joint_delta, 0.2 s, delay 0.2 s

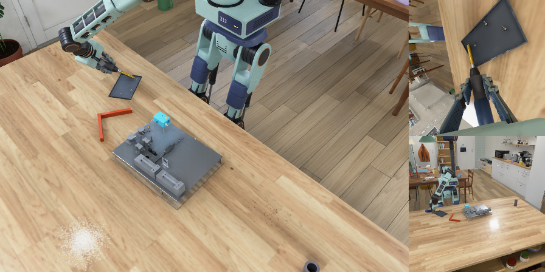R joints -5 80 -43 65 21 73 43, 473 -242 822, -53 -23 -82, 78 25 -57, 29. Torso joints 425. Base. Camera 1016 913 1765, -45 -48 -75, -72 69 0

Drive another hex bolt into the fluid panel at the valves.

R454477505562485449472471 B500500500
